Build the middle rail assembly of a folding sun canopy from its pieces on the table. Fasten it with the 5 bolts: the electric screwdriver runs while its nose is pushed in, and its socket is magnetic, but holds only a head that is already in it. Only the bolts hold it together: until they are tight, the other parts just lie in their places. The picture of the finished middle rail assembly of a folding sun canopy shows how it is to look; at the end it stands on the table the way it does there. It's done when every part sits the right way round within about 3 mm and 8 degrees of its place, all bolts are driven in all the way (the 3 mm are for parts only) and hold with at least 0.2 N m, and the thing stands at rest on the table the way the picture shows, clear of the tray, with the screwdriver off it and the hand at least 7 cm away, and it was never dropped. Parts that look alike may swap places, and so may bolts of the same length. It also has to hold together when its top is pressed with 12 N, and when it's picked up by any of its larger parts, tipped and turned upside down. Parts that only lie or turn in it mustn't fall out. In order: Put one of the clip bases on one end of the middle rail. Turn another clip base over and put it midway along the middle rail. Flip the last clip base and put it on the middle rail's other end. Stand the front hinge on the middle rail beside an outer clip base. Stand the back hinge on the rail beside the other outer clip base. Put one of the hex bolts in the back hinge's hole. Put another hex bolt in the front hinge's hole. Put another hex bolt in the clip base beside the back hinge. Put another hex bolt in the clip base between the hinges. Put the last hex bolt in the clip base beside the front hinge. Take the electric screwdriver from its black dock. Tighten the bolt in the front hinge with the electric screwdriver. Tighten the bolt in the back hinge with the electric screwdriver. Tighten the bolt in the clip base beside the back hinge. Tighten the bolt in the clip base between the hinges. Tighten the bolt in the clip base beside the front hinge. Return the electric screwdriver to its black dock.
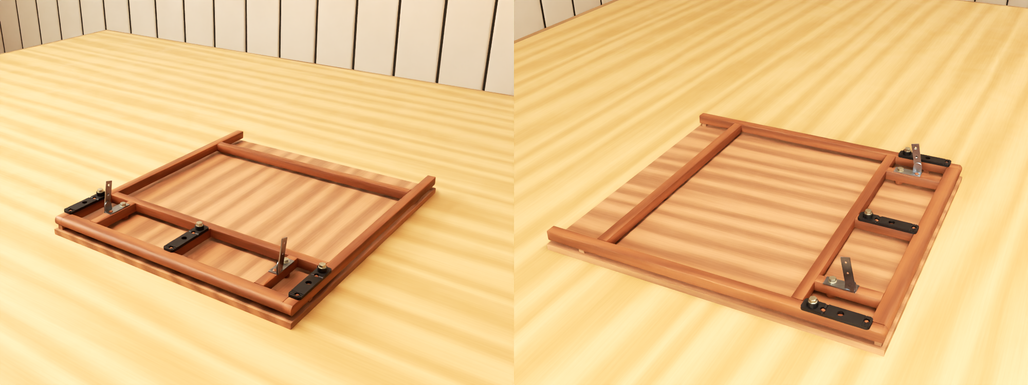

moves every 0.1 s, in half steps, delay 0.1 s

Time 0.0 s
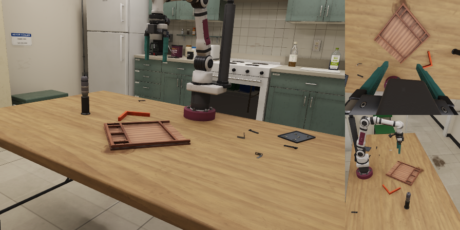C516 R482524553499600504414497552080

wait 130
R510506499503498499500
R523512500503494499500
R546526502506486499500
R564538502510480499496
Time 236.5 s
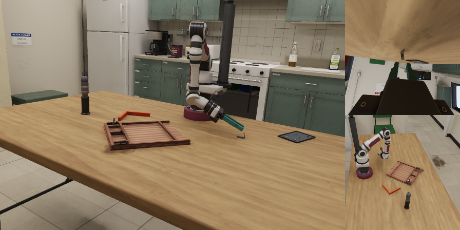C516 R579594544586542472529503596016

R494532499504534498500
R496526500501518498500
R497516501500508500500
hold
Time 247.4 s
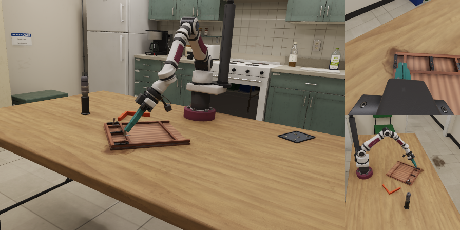C516 R460587504443580483470499595000

hold
hold
R500502500501500503500
hold
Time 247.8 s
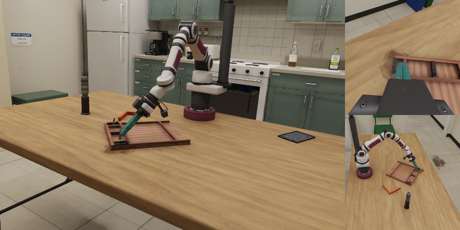C516 R458590503440578482468497595000

hold
hold
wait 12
R501500503498500499500
R500502504
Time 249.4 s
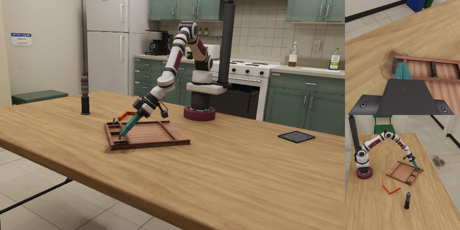C516 R458590503439577483468496595000

R500504504
R501504503497500501500
R501504503
R500504504
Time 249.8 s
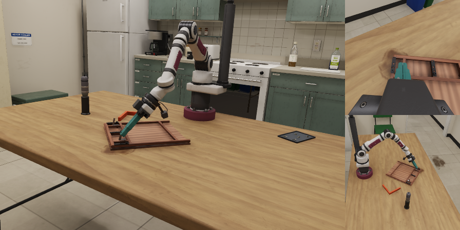C516 R458591504439577481468498595000

R501504503
R500506500
R500506500
R500506500
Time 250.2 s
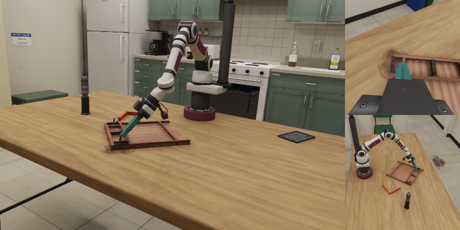C516 R458592505439577481468498595000

hold
hold
hold
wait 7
R500496500
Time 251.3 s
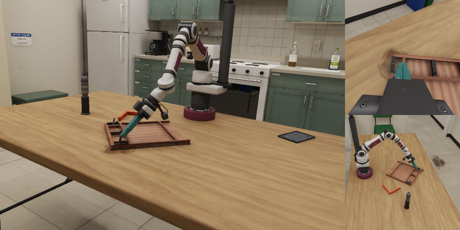C516 R458592504439577481468498595000

R500486500
R498486499
hold
R500498500
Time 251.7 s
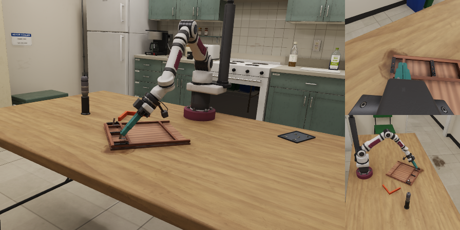C516 R458590504439577481468498595000

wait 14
R500502500
R500504500
R501506498503500499500
R501508498
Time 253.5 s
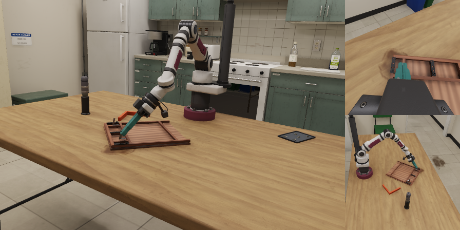C516 R458590505439577481468498595000

R500508500
R500506500
R500506500502500501500
R500506500
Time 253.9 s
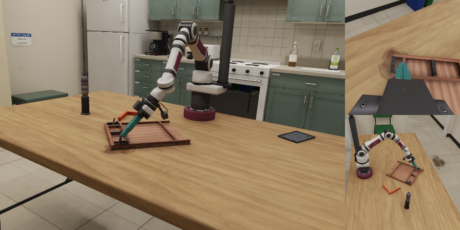C516 R458592504440578482468497595000

hold
R500506500
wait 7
R500504500
R500494500
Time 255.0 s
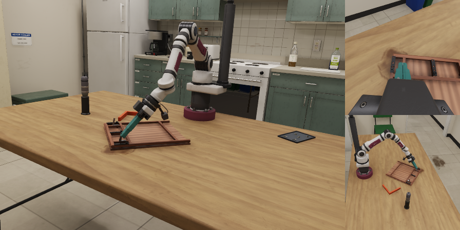C516 R458592504439577483468496595000

R500486500
R500488500
hold
R500498500
